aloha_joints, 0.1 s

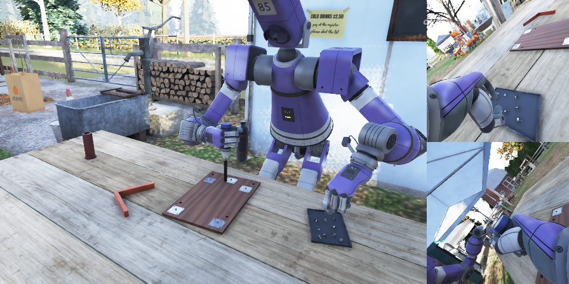R joints 40 30 -17 112 116 -64 20, 374 -14 183, -59 81 2, 81 59 3, 0, tips 34 66 101, 20 38 67, 5 37 67, -10 34 61. L joints 30 51 6 119 57 -74 -2, 458 312 51, -1 0 -100, -93 37 0, 4, tips 17 -33 106, 18 -61 108, 6 -43 74, -10 -40 66. Torso joints 353. Base. Camera 1186 430 498, -77 -54 -35, -58 82 0
[0.519, 0.883, 0.110, 2.082, 0.991, -1.290, -0.031, 0.05, 0.017, -0.033, 0.106, 0.018, -0.061, 0.108, 0.006, -0.043, 0.074, -0.010, -0.040, 0.066, 0.704, 0.529, -0.290, 1.961, 2.026, -1.110, 0.342, 0.00, 0.034, 0.066, 0.101, 0.020, 0.038, 0.067, 0.005, 0.037, 0.067, -0.010, 0.034, 0.061, 0.353, 0.000, 0.000, 0.000]

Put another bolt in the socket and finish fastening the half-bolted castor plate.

[0.520, 0.879, 0.105, 2.078, 0.983, -1.285, -0.030, 0.05, 0.017, -0.033, 0.106, 0.018, -0.061, 0.108, 0.006, -0.043, 0.074, -0.010, -0.040, 0.066, 0.713, 0.533, -0.313, 1.965, 1.992, -1.099, 0.359, 0.00, 0.034, 0.068, 0.100, 0.020, 0.045, 0.057, 0.006, 0.044, 0.058, -0.011, 0.044, 0.053, 0.352, 0.000, 0.000, 0.000]
